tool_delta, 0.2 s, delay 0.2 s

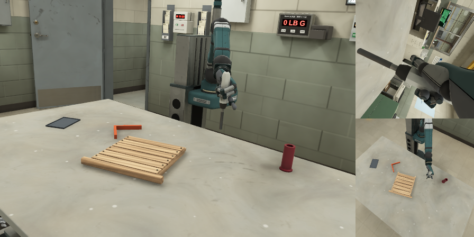R 141 240 1051, -63 38 -67, 72 -2 -69, 0, tips 66 96 79, 21 32 70, 5 33 58. Base. Camera 501, 2 29 96, 100 -6 0

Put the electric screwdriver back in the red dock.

R523577444486501497500t498500502i500503493m500505496 B500500500
